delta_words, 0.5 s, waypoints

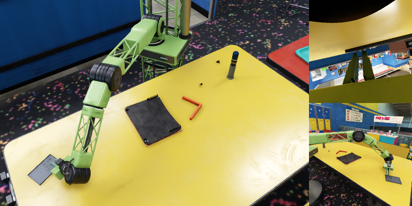R -551 1194 703, -72 45 53, -59 0 -81, 12. Base. Camera 1971, -2 73 68, 100 3 0

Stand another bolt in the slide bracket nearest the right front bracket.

R left 4 down 8 away 2 tipaway 0 B500500500
